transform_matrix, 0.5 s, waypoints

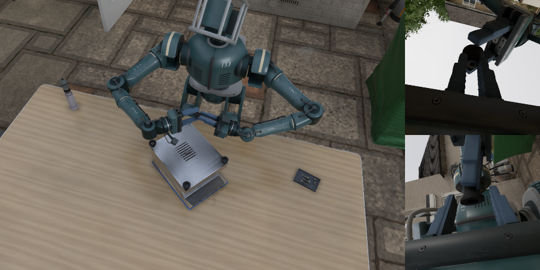R 382 -13 305, -64 77 -1, 0 -1 -100, 48. L 381 16 302, -1 -97 26, 100 -1 0, 16. Base. Camera 1210 154 1332, -58 -9 -81, -23 97 6
right matrix: 0.769 -0.002 -0.639 0.382 0.639 -0.009 0.769 -0.013 -0.008 -1.000 -0.005 0.305; gripper: 0.048
left matrix: -0.004 1.000 -0.007 0.381 -0.255 -0.008 -0.967 0.016 -0.967 -0.002 0.255 0.302; gripper: 0.016
base: 0.000 0.000 0.000

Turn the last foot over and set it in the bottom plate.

right gripper: 0.000
left gripper: 0.000
